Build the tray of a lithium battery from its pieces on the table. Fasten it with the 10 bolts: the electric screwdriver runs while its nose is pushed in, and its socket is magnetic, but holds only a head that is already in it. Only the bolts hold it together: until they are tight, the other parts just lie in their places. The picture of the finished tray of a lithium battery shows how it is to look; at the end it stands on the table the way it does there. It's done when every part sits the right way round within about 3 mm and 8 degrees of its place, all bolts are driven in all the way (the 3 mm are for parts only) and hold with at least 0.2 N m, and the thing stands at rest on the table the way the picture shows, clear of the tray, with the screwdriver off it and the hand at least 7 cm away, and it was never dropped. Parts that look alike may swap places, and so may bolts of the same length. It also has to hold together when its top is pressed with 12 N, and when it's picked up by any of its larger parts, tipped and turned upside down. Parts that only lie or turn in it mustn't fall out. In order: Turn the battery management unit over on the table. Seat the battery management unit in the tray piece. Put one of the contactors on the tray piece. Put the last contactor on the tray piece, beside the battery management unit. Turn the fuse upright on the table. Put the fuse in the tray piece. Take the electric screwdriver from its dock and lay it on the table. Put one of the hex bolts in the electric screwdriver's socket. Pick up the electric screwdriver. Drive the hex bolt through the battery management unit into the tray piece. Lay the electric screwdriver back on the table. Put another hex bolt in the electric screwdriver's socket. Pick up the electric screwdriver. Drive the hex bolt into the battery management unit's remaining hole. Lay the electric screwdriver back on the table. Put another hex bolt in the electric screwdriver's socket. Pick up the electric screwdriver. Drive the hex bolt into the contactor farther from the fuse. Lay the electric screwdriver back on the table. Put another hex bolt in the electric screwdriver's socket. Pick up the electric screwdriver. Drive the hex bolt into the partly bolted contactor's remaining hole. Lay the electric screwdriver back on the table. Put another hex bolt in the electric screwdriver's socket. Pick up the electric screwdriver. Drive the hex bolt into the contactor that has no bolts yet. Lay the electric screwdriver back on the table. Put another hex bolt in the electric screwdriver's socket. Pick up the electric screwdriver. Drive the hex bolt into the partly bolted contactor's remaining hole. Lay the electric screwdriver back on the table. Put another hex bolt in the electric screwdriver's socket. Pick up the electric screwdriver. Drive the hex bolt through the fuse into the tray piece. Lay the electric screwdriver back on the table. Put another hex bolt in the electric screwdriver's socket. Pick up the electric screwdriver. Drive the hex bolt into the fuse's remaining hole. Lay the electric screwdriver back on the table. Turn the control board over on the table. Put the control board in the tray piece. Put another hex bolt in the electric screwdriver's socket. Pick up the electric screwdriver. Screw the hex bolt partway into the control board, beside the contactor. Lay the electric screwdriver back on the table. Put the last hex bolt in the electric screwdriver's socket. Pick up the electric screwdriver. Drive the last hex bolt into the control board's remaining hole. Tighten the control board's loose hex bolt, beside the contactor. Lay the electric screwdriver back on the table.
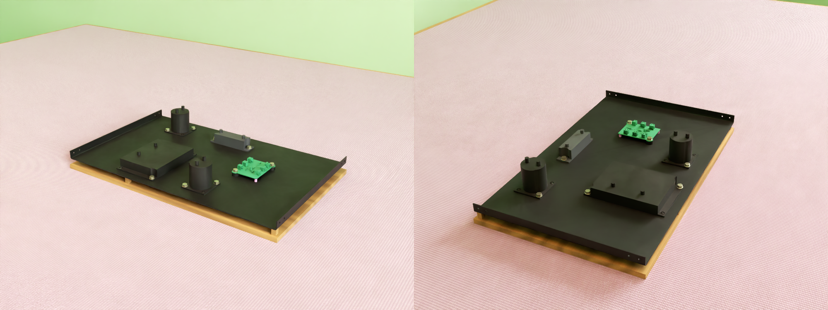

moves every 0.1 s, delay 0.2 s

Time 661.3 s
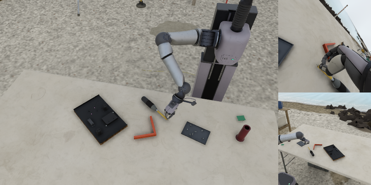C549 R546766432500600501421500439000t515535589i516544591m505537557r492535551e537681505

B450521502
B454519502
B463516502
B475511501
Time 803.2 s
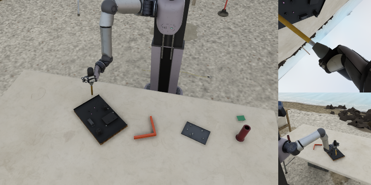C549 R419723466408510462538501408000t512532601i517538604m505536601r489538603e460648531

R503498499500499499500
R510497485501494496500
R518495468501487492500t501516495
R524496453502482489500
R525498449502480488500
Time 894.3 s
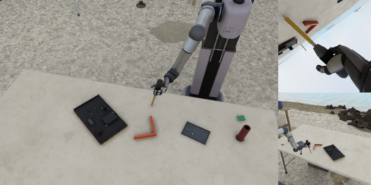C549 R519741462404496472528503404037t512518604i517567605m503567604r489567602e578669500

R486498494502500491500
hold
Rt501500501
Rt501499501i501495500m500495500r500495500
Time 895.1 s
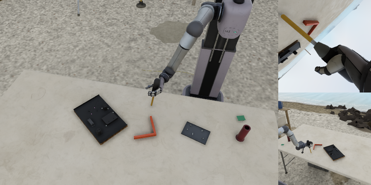C549 R513741459405509472529501404035t513513605i518560605m503560605r489561602e575666501

Ri500495500m500495500r500495500
Ri500495500m500495500r500495500
Ri500495500m500495500r500495500
Ri500495500m500495500r500495500
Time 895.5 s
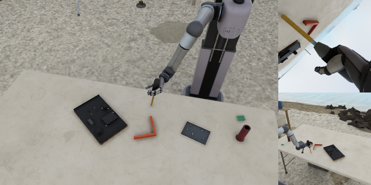C549 R513741459405509472529501404029t513513605i518555605m503554605r489555602e575666501

Ri500495500m500495500r500494500
Ri500495500m500495500r500494500
Ri500495500m500495500r500494500
Ri500495500m500494500r500494500
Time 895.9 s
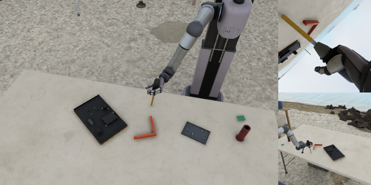C549 R513741459405509472529501404023t513513605i518549605m503548605r489549602e575666501

Ri500495500
Rt500513498i500497498m500499498r500496500
Ri500497498
Rt500515498i499494498m500498499r500496500
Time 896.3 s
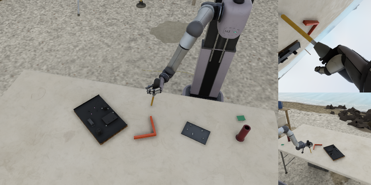C549 R513741459405509472529501404018t513513605i518545606m503542606r489542603e575666501

Ri499495498
Ri499493498m500496500
Rt500506499i500492497
Rt501506498
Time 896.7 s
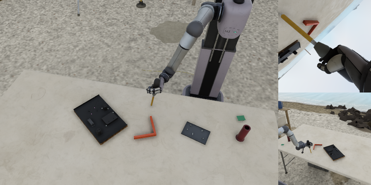C549 R513741459405509472529501404002t513526603i517541604m503541604r489539603e575666501

Rt501507498i499492496m501499499
Rt501507498i498491496m501499499
Rt500507499m500498499
Rt500507498i500492496
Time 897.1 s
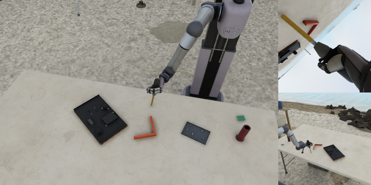C549 R513741459405509472529501404000t513528602i518540604m503539604r489538603e575666501

Rt500508498i501490495
Rt501509497
Rt501510497
Rt501511497m501499499
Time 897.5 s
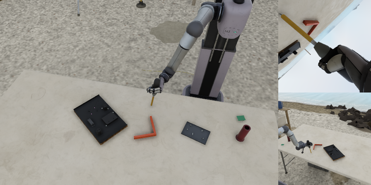C549 R513741459405509472529501404000t513530602i517538603m503537603r489538603e575666501

hold
Rt501512497i497490495m500498499
Rt501512496i497489494m500498499
Rt501513496i497488494
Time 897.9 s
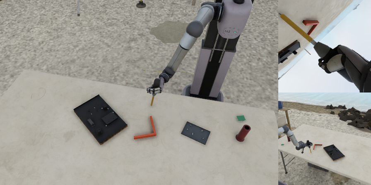C549 R513741459405509472529501404000t513531602i519538603m504537602r489538603e575666501

Rt501514495i498487493
Ri498486492m500498498
Rt502515494i498485491m500497498
Rt502516493i498485491
Rt503517493
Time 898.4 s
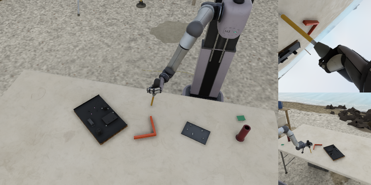C549 R513741459405509472529501404000t513532602i517538603m504536602r489538603e575666501

Rt503519492i498482491m501495498
Rt503520492i497481490m501494498
Rt503520491i497479488
Rt503521491i497479488m501495497
R501499501500500500500m501495497
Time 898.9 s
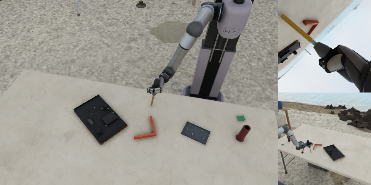C549 R513741459405509472529501404000t513533601i518540605m504534602r489538603e575666501

Rt503522491i497479488
Rt503521490
hold
Ri497478487
Rt502520491
R501488501
R501472500
R501455499
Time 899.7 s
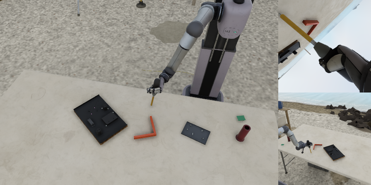C549 R513741460405509472528501404000t513535600i518540604m504533602r489538603e575666501

R501446500t502519492
R501454500
R501472501i497477487
hold
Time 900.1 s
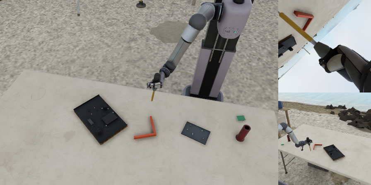C549 R513725459405509471529501404000t513534600i518540604m504533602r489538603e578652503

Ri497477486
Ri497475485
hold
hold
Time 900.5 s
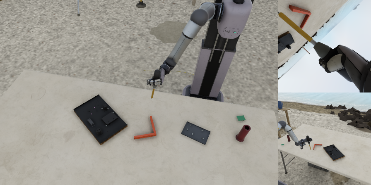C549 R513723459405509472529501404000t513535600i518540604m504533602r489538603e579650504

R501498501500500499500 B501499500
B504494500
Rt502518493 B509486500
B515476500
B521467500
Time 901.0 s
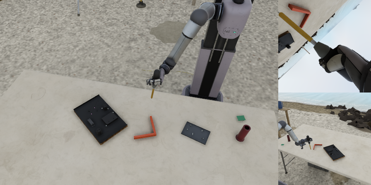C549 R510722458405509472529501404000t513534600i517540604m504533602r489538603e575650503

Ri497476485 B526459501
B530453501
B533449501
B535447500
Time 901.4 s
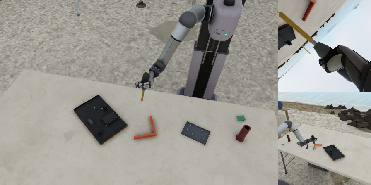C549 R490723451405509471529501404000t513534601i518539604m504533602r489538603e556650496

B535446500
B534446501
B533449501
Rt502518493 B530453501
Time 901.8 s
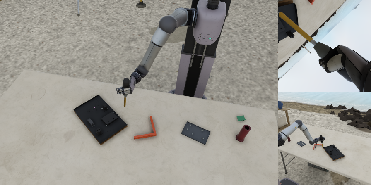C549 R464723441405510471529501404000t513534601i518539604m504533602r489538603e530650486

B526459500
B521467500
B516476500
Ri497475484 B510485501
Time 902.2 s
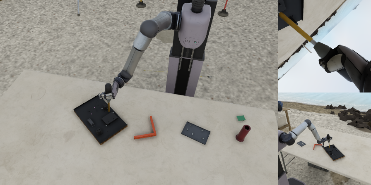C549 R443723433405510471529501404000t513534601i518539604m504533602r489538603e510650479

R504496501 B504493500
hold
hold
hold
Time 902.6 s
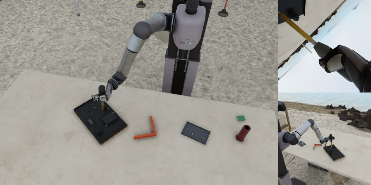C549 R439723432405509471529501404000t513534601i517539604m504533602r489538603e505649477

Rt502517494
hold
hold
hold
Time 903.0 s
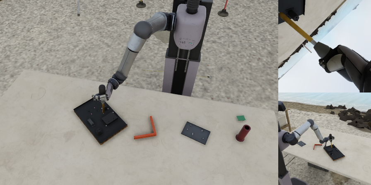C549 R439723432405509471529501404000t513534601i517539604m504533602r489538603e505650477

hold
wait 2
Ri497474483
hold
hold
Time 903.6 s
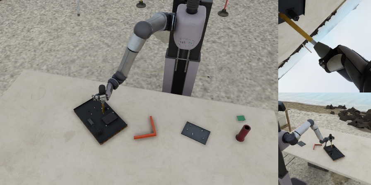C549 R439723432405509471529501404000t513534601i517539604m504532602r489538603e505650477

R497498496501500498500t501517494
R486500484502500495500
R475501472503500492500
R467502465504500490500
R469500467504500491500
R480499480
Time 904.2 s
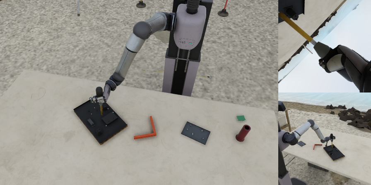C549 R433724426405516471529501404000t513533601i517539604m504532602r489538603e502652478

R492497491501500497500
R499497499
Ri497474482
hold
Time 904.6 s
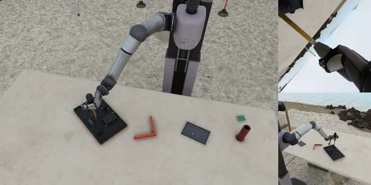C549 R426725418407522472529502404000t513533601i517539604m504532602r489538603e499655478

hold
R502497501t502518493
R502486500
R502471500
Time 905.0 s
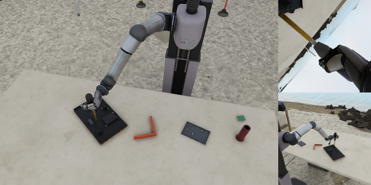C549 R426725418407523472529502404000t513533601i517538604m504532601r489538603e499655478

R502460500
R503456501
R503466501
hold
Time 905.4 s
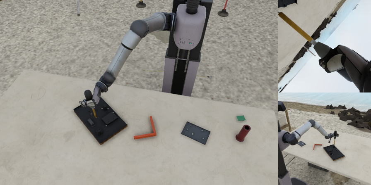C549 R426716418407522472529502404000t513533601i517538604m504532601r489538603e501649480

hold
hold
hold
hold
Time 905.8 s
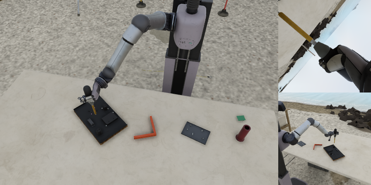C549 R426710418407523472529502404000t513533601i517538604m504532601r489538603e502644481

hold
R502494501
R502487501
R502483501
hold
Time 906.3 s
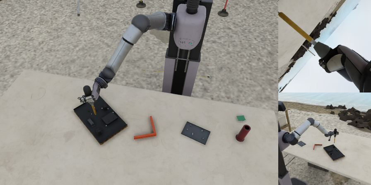C549 R426709418407523472529502404000t513533601i517538604m504532601r489538603e503643482

hold
R501497501
hold
hold
